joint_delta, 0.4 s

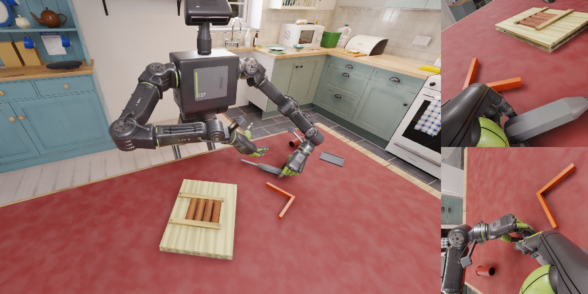R joints 68 36 -83 112 91 -34 103, 377 94 221, -45 89 -11, 66 25 -71, 96, tips 16 -12 123, 21 104 125, 4 106 126, -13 107 121, -28 104 102. L joints 24 46 -30 88 90 -71 -32, 427 221 19, -31 -26 -91, -62 78 -1, 18, tips 15 -24 124, 15 -71 125, 7 -45 63, -10 -43 56, -22 -42 51. Torso joints 404. Base. Camera 946 -368 681, -72 37 -58, 43 90 3

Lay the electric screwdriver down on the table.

R500500500500499500501500t500500500i500501500m500500500l500500500 L500500500500500500500510t500508500i500493500m500502507r500501504l500501503 B500500500
